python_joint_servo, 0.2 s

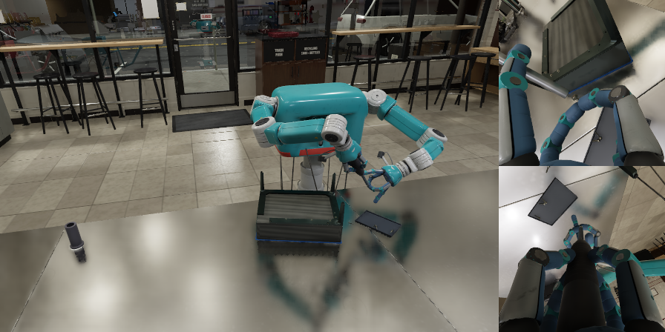R joints 87 30 -50 58 114 -93 -76, 524 -30 274, -28 56 -78, -48 62 62, 25, tips 0 -19 122, 18 0 122, 0 19 122, -19 0 122. L joints 54 43 -47 92 -68 57 -141, 483 55 147, -5 -86 -50, -100 2 7, 0, tips 0 4 111, 75 0 122, 0 -5 110, -83 0 119. Torso joints 388. Base. Camera 1484 -544 793, -89 12 -45, 15 99 -3
right.servo_j([1.514, 0.515, -0.876, 1.018, 1.982, -1.628, -1.318])
right.gripper.move(0.025)
right.move_thumb(0.000, -0.019, 0.122)
right.move_index(0.018, 0.000, 0.122)
right.move_middle(0.000, 0.019, 0.122)
right.move_ring(-0.019, 0.000, 0.122)
left.servo_j([0.937, 0.757, -0.817, 1.602, -1.183, 0.991, -2.462])
left.gripper.move(0.000)
left.move_thumb(0.000, 0.004, 0.111)
left.move_index(0.075, 0.000, 0.122)
left.move_middle(0.000, -0.005, 0.110)
left.move_ring(-0.083, 0.000, 0.119)
torso.move(0.388)
base.move(0.000, 0.000, 0.000)

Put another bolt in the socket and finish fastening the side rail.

right.servo_j([1.515, 0.516, -0.875, 1.019, 1.983, -1.628, -1.318])
right.gripper.move(0.010)
right.move_thumb(0.000, 0.006, 0.106)
right.move_index(-0.016, 0.001, 0.097)
right.move_middle(-0.002, -0.017, 0.095)
right.move_ring(0.015, 0.001, 0.098)
left.servo_j([0.951, 0.749, -0.818, 1.586, -1.167, 1.010, -2.453])
left.move_thumb(0.000, 0.000, 0.108)
left.move_middle(0.000, 0.001, 0.106)
left.move_ring(-0.085, 0.000, 0.118)
